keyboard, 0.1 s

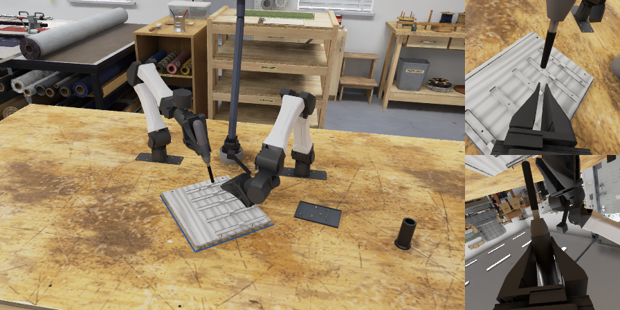R -79 588 1075, 47 9 -88, 88 -16 46, 31. L -14 705 1047, -67 64 38, 49 0 87, 10. Camera 798, 1 49 87, 100 -2 0

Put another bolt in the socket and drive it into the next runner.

R> d2 f7 s2 i2 q2 j3 x5
